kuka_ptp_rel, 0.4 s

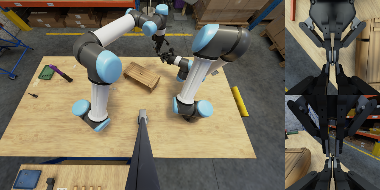R joints -10 32 138 238 27 -19, 546 -151 193, 57 81 -16, 82 -57 0, 2. L joints 36 34 62 97 86 91, 562 -129 229, -4 -7 -100, -82 58 -1, 12. Camera -103 0 839, 38 0 -93, 1 -100 0

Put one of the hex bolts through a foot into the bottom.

R: GRIP(0.0)
L: PTP_REL {A1 0.00, A2 0.04, A3 0.30, A4 0.34, A5 0.00, A6 0.00}
